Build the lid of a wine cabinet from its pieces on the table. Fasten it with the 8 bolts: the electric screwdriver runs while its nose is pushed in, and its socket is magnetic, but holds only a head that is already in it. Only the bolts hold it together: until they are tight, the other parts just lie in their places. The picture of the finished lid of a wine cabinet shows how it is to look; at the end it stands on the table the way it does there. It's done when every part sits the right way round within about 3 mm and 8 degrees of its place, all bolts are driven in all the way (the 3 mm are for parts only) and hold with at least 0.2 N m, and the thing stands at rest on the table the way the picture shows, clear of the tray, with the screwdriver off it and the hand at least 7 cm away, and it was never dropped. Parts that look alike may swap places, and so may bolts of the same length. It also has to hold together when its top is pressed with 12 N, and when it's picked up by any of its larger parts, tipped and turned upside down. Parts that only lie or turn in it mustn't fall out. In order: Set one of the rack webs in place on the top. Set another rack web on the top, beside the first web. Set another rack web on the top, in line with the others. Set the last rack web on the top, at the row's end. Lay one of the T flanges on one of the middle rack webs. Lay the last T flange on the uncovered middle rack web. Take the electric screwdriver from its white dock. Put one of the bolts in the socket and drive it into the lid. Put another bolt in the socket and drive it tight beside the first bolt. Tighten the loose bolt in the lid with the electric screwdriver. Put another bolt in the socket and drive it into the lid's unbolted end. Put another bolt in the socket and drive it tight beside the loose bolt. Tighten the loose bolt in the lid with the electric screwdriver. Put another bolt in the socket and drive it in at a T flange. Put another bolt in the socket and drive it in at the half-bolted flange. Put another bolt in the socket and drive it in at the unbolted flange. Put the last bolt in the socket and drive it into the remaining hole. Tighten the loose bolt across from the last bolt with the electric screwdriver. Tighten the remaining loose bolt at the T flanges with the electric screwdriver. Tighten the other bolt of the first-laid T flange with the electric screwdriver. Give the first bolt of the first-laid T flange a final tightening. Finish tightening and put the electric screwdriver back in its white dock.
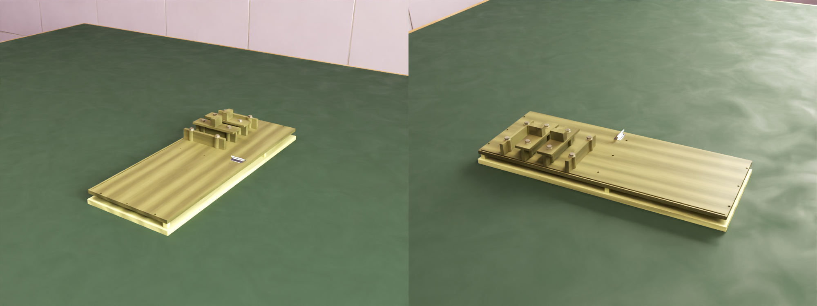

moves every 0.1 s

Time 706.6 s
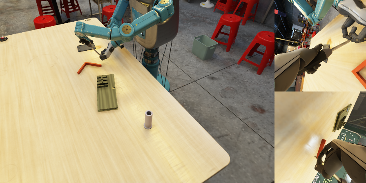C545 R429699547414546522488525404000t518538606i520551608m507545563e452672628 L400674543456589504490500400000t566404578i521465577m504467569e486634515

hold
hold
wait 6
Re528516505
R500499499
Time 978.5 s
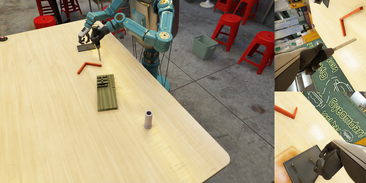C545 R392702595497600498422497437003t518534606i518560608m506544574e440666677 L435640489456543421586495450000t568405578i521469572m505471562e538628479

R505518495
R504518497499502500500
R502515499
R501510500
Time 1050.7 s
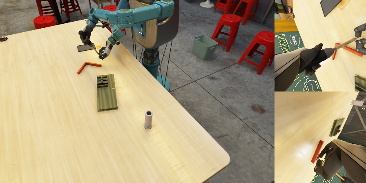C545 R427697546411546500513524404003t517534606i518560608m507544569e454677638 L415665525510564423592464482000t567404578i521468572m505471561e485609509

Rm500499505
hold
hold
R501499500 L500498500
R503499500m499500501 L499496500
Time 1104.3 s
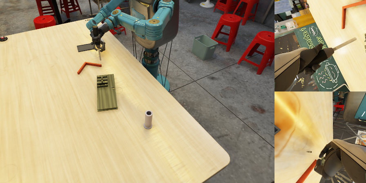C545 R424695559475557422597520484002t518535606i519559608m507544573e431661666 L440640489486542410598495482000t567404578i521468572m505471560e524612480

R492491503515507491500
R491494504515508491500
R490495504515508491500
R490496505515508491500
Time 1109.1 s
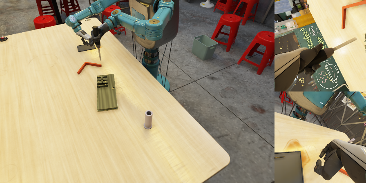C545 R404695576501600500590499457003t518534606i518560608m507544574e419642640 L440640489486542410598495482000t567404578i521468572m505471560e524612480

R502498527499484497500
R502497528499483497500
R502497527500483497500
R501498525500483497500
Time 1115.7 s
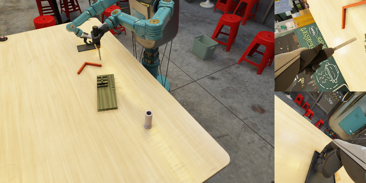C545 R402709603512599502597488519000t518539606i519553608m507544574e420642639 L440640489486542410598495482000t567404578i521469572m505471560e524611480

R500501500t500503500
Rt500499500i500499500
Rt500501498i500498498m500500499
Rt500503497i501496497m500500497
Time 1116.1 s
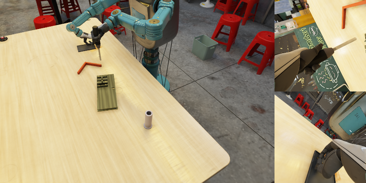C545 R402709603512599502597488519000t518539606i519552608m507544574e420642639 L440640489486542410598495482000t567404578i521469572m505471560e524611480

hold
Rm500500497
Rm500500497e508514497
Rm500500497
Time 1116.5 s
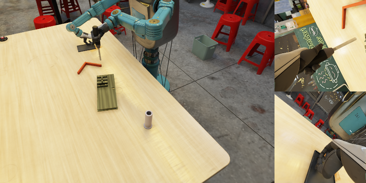C545 R402709603512599502597488519000t518539605i519552607m507544570e421644639 L440640489486542410598495482000t567404578i521469572m505471560e524611480

R501501501501500500500m500500497
Rt501503499m500500497
Rm500500497
Rm500500497
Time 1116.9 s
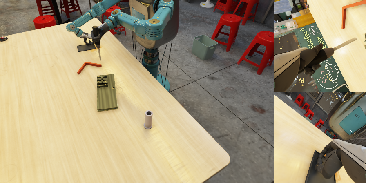C545 R402709603512599503597488519000t518539605i519552607m507544566e422646638 L440640489486542410598495482000t567404578i521469572m505471560e524611480

Rm500500497
R500500500
R500499500m500501498
R500497500
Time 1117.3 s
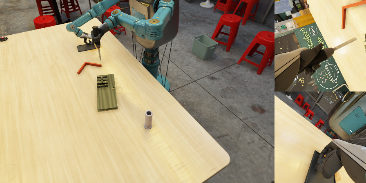C545 R402709603512599503597488519000t518539605i519552607m507545563e422646638 L440640489486542410598495482000t567404578i521469572m505471560e524611480

R500494500
R500491500e496494506
R500489500
R500489500
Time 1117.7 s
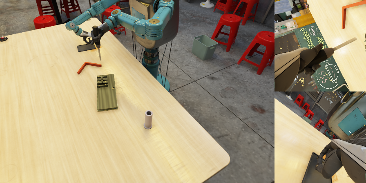C545 R402705603512599503597488519000t518539606i519552607m507545563e420644640 L440640489486542410598495482000t567404578i521469572m505471560e524611480

hold
R500498500
hold
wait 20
Rt501503499
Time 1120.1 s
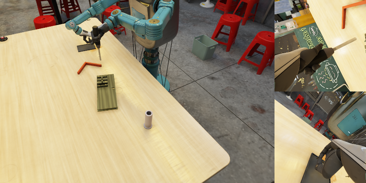C545 R402704603512599503597488519000t518539606i519552607m507545563e420644641 L440640489486542410598495482000t567404578i521469572m505471560e524611480

R500498500
R500494500500498502500e496495506 L501498500
R501490499499495504500 L501496500
R502490499499492507500e494491513 L501494500
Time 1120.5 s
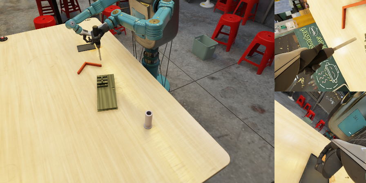C545 R402702602509600503597491522000t518539606i519552607m507545563e419642643 L440639489486542410598495482000t567404578i521469572m505471560e524611480

R503491498499490508500e494489512 L500494501
R504493497499489509500e493487510 L500493501
R504494496499489508500 L500492500
R504494496499489509500e495487505 L501491499502500500500
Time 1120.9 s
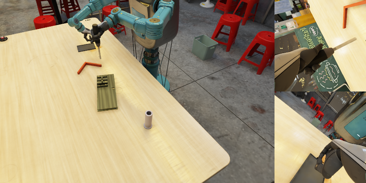C545 R403699601496600502593503537000t518539606i519552607m507545563e416638647 L440637489486542410598495482000t567404578i521469572m505471560e524610480

R505495495499489509500 L501492499502499499500
R505496495499489509500 L499492499503497499500
R504497495499489508500 L497493500503497499500
R504497495499490509500 L497493501504497498500
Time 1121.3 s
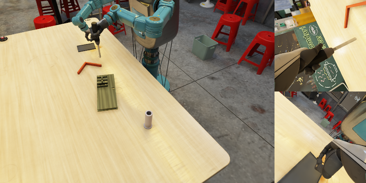C545 R404697599483599499585515551000t518539606i519552607m507545563e415634648 L440634489489545411599495485000t567404578i521468572m505471560e523608480

R505497494499489509500 L497495501504496497500
R506498493499489509500 L497496501504496498500
R505499492499489509500 L496497502504496498500
R506499492499489509500 L496499502504496498500
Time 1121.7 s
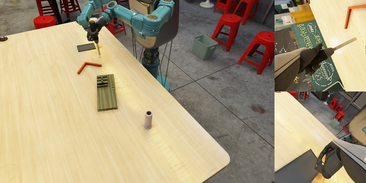C545 R406696596471595494573527563000t518539606i519552607m507545563e415634648 L439632489495549413599492490000t567404578i521468572m505471560e520607482

R506499493499489509500 L496500503504496498500
R506499493499489509500 L496500504504496498500
R506499493499489509500 L496501504504497498500
R506499492499489509500 L496501505504497498500
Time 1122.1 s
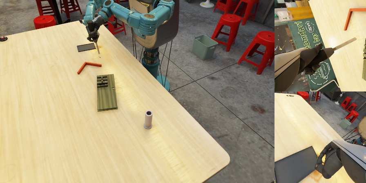C545 R408696593460591487557536573000t518539606i519552607m507545563e415633647 L437633490501554416599490495000t567404578i521468572m505471560e516606483

R506499492499489509500 L496503505504496498500
R506500492499489509500 L496503505504496498500
R506501492499489509500 L497504505504496498500
R506501492499489509500 L497504505504496498500
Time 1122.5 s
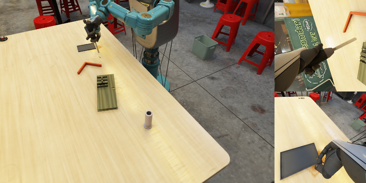C545 R410695589451584478540544581000t518539606i519552607m507545563e415633645 L436635492508558419599487500000t567404578i521468572m505471560e512606486

R505500493499489509500 L496504506505496498500
R505500492499489509500e500496493 L496505506505496498500
R506501492499489509500 L497505506504496498500
R506501491499489509500 L497506506504497498500
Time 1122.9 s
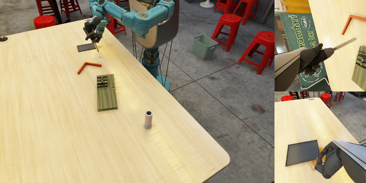C545 R412695585445577468520549585000t518539606i519552607m507545563e416632642 L435637495514562423598483505000t567404578i521468572m505471560e508607488

R505502491499489509500 L496505506504496498500
R506502491499489509500 L496506506504496498500
R507502492499489509500 L497506506504496498500
R506501492499489509500t500503499 L497507507504497498500
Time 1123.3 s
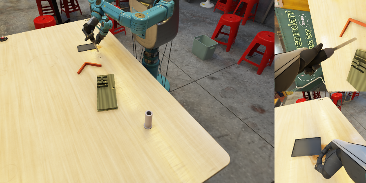C545 R414696581441569458500552586000t518539606i519552607m507545563e416633639 L433640497521565427597480509000t567404578i521468572m505471560e504608490

R506501491499489509500 L497508507504496498500
R506501491499489509500 L497509507504496498500
R506502491499489509500 L497508507504496498500
R505502491499489510500 L498508507504497498500
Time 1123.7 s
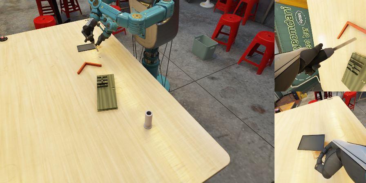C545 R417696577440561448479551583000t518539606i519552608m507545563e417633635 L432644500527568432596476514000t567404578i521468572m505471560e500610493

R505502491499489509500 L498508507505497498500
R506502491499489509500 L498509506505496498500e494501505
R506502491499489509500 L498510507504496498500
R506502490499489509500 L498509507504496498500
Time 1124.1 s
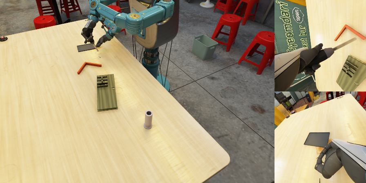C545 R419697573442552437460548578000t518539606i519552608m507545563e419634631 L432648503532571437594472517000t567404578i521468572m505471560e497611495

R506502490499489509500i501496497 L499510507504496498500
R506502489499489509500e504506493 L499509507504496499500
R505502490499489509500 L499510507504496499500
R505502490499489509500e504509498 L499510507504497498500
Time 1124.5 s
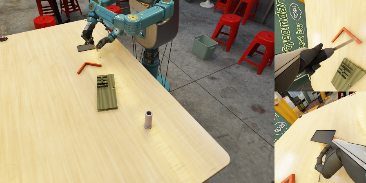C545 R422697568446544428442543569000t518539606i520552608m507545563e421635628 L431653506538573443593469521000t567404578i521468572m505471560e495613497

R505501489499489509500e505512501 L500509506504497498500
R506502490499489509500e505514503 L500508505503497499500
R506502490499489509500e505513503 L500508505503497499500
R506502489499489509500e504513504 L501508505503498499500
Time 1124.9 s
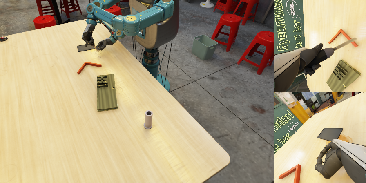C545 R424698563453536419427535558000t518539606i520552607m507545563e423640629 L432657508542574448591465524000t567404578i521468572m505471560e493615499

R505501489498489510500e504512504 L501508505503498499500
R505502489498489510500e504512504 L501508504503498499500
R506502488499489509500e504511504 L501507504502498499500
R506501487499489509500e504510505 L501506504502498499500
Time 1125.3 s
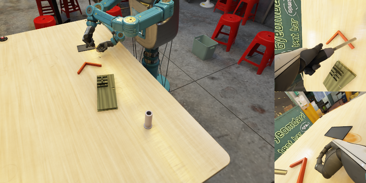C545 R427698558462529412414525545000t518539606i520552607m507545563e424645630 L432661510545575452589463525000t567404578i521468572m505471560e493617500

R505501487499489509500e504509505 L501506504502498499500
R506501488499488509500e503509505 L501505503
R507502488499488509500e503509506 L501505502501499500500
R506501487499489509500e504509505 L500504502501499500500
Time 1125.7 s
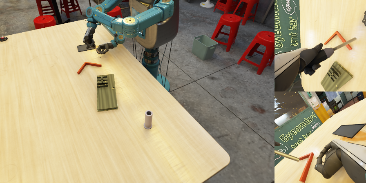C545 R430699552474524406405514530000t518539606i520552607m507545563e426649632 L433663512547575454588461527000t567404578i521468572m505471560e492619501

R506501487499490508500e504508504 L500503502
R505500490499491507500e503506504 L501502503
R504499493499494505500 L501503503
R502499496 L501505505
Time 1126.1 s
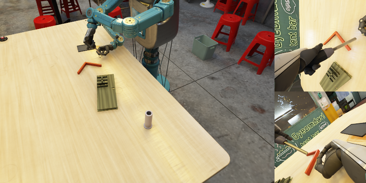C545 R432698548483520403402504518000t518539606i520552607m507545563e427652633 L433665513547575454588461527000t567404578i521468572m505471560e492619501

L502507506
R500500500500499500500 L502506505
L501503504
L500501502
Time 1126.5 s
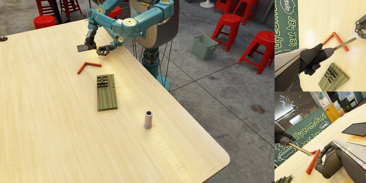C545 R432698547485520403401504516000t518539606i520552607m507545563e427652633 L433667514547575454588461527000t567404578i521468572m505471560e492621502

hold
hold
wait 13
R500499499
R499495496
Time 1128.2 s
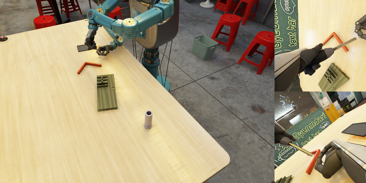C545 R432698547485520403401504516000t518539606i520552607m507545563e427652633 L433668515547575454588461527000t567404578i521468572m505471560e492621502

R498494494
hold
R499499499
R500498500
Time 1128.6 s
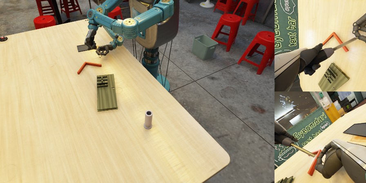C545 R432697545485520403401504516000t518539606i520552607m507545563e427651632 L433668515547575454588461527000t567404578i521468572m505471560e492621502

R500498500
hold
R500499500
R500498499t501503499
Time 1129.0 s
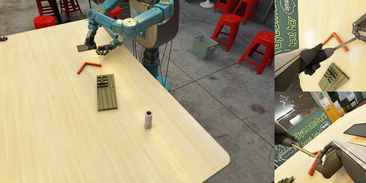C545 R432696545485520403401504516000t518539606i520552607m507545563e427650632 L433668515547575454588461527000t567404578i521468572m505471560e492621502

hold
hold
R500499500
hold
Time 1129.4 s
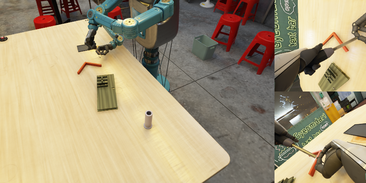C545 R432696545485520403401504516000t519539606i520552607m507545563e427650632 L433668515547575454588461527000t567404578i521468572m505471560e492621502

hold
R500499500
hold
hold
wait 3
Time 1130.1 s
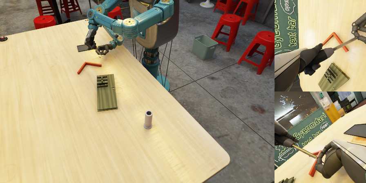C545 R432695545485520403401504516000t519539606i520552607m507545563e427650632 L433668515547575454588461527000t567404578i521468572m505471560e492621502

Re506519518
R500499500
hold
R500498499
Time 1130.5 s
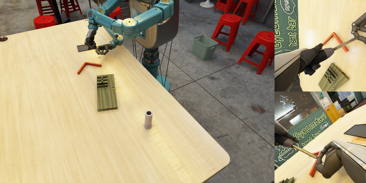C545 R432695545485520403401504516000t519539606i520552607m507545563e428654637 L433668515547575454588461527000t567404578i521468572m505471560e492621502

hold
hold
R500499500t500503499
hold
hold
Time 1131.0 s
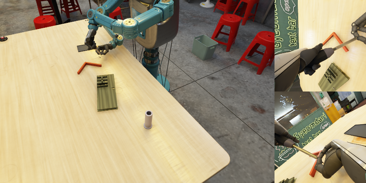C545 R432695545485520403401504516000t519539606i520552607m507545563e428654637 L433668515547575454588461527000t567404578i521468572m505471560e492621502

hold
R500499500
hold
hold
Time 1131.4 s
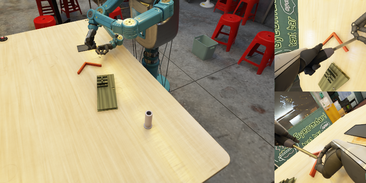C545 R432695545485520403401504516000t518539606i520552607m507545563e428654637 L433668515547575455588461527000t567404578i521468572m505471560e492621502

hold
R500499500
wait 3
R500499499
hold
Ri500496498
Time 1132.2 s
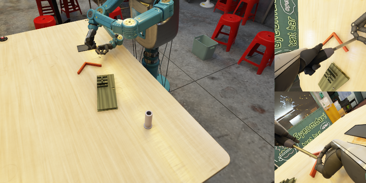C545 R432694545485520403401504516000t518539606i520552607m507545563e428654637 L433668515547575455588461527000t567404578i521468572m505471560e492621502

hold
hold
hold
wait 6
Ri501497498
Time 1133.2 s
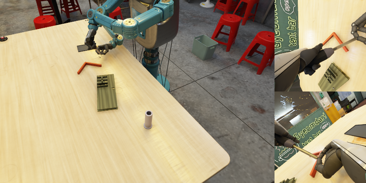C545 R432694545485520403401504516000t518539607i519552607m507545563e428654637 L433668515547575455588461527000t567404578i521468572m505471560e492621502

hold
hold
hold
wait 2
L499499501500501501500
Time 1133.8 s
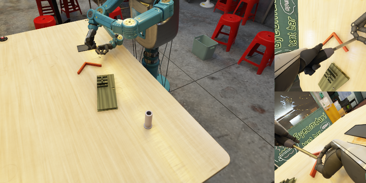C545 R432694545485520403401504516000t518539607i520552607m507545563e428654637 L433668515547575455588461527000t567404578i521468572m505471560e492621502

L498499502500503501500
Rt501504498 L498497503498504502500
L498495505496504502500
L499493508494503503500
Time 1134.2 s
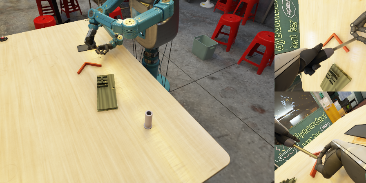C545 R432694545485520403401504516000t518539607i520552607m507545563e428654637 L433667515544575450590463524000t567404578i521468572m505471560e492621502

L499491510492503504500
L500491511491504504500e494488505
L501492511491504504500e493482506
Rt501503498m500500501 L501492511491504504500e493480507
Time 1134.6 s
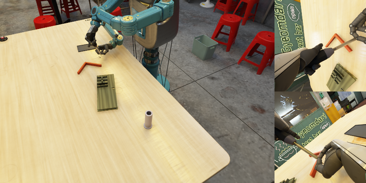C545 R432694545485520403401504516000t518539607i520552607m507545563e428654637 L432663519537570439593471523000t567404578i521469572m505471560e489616504

Ri500498499 L501492511491503504500e493482508
Rm500500502 L502492511491503504500
R500500500i500497499 L502493510492504504500
Rt501504498 L500496507495507504500
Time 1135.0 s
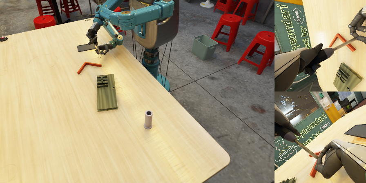C545 R432694545485520403401504516000t518539606i519552607m507545564e428654637 L433660523530563428595479521000t567404578i521468572m505471560e487611507

Rm500500499 L497499502499511504500
R500499500 L495500499502514504500
L495500499502516505500
Rm500500499 L495500499502516505500
